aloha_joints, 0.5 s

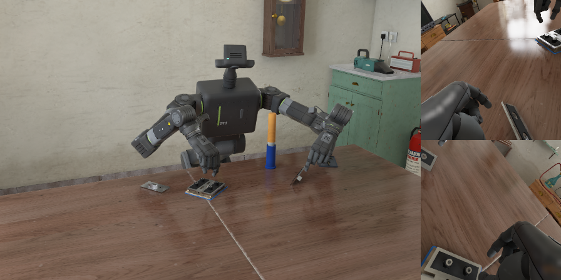R joints 82 45 -35 90 71 -88 -1, 627 -269 95, 0 1 -100, 85 53 0, 13, tips 15 27 125, 15 67 125, 6 43 74, -10 40 66, -22 39 59. L joints 90 25 -43 65 84 -86 -8, 662 121 81, -24 -23 -94, -70 71 1, 43, tips 15 -7 124, 15 -86 126, 6 -44 74, -10 -40 66, -21 -39 60. Torso joints 108. Base. Camera 1877 -649 671, -90 28 -33, 30 95 -2
[1.579, 0.443, -0.749, 1.133, 1.464, -1.497, -0.139, 0.45, 0.015, -0.007, 0.124, 0.015, -0.086, 0.126, 0.006, -0.044, 0.074, -0.010, -0.040, 0.066, -0.021, -0.039, 0.060, 1.440, 0.788, -0.614, 1.579, 1.231, -1.540, -0.020, 0.14, 0.015, 0.027, 0.125, 0.015, 0.067, 0.125, 0.006, 0.043, 0.074, -0.010, 0.040, 0.066, -0.022, 0.039, 0.059, 0.108, 0.000, 0.000, 0.000]

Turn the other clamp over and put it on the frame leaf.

[1.530, 0.420, -0.700, 1.029, 1.550, -1.508, -0.172, 0.32, 0.015, -0.015, 0.124, 0.015, -0.077, 0.126, 0.006, -0.044, 0.075, -0.010, -0.041, 0.066, -0.021, -0.039, 0.060, 1.440, 0.788, -0.614, 1.579, 1.231, -1.540, -0.020, 0.14, 0.016, 0.026, 0.124, 0.015, 0.068, 0.125, 0.006, 0.043, 0.074, -0.010, 0.040, 0.066, -0.021, 0.039, 0.059, 0.108, 0.000, 0.000, 0.000]
